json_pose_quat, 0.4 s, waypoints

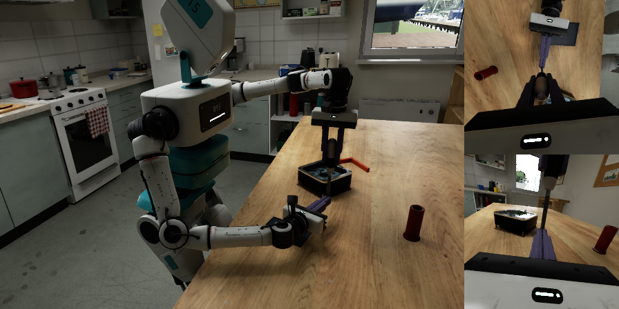R 529 41 79, 26 97 -4, 97 -26 0, 1. L 531 51 224, 0 0 -100, -100 -5 0, 29. Base. Camera 707 -909 650, -45 80 -39, 88 47 -5
{"right": {"position": [0.529, 0.041, 0.079], "rotation": [0.422, -0.572, -0.440, -0.549], "gripper": 0.001}, "left": {"position": [0.531, 0.051, 0.224], "rotation": [0.002, 0.724, -0.690, 0.001], "gripper": 0.029}, "base": [0.000, 0.000, 0.000]}

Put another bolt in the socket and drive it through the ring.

{"right": {"position": [0.528, 0.041, 0.080], "rotation": [0.424, -0.570, -0.438, -0.551], "gripper": 0.012}, "left": {"position": [0.531, 0.051, 0.222], "rotation": [0.002, 0.726, -0.688, 0.002], "gripper": 0.000}}
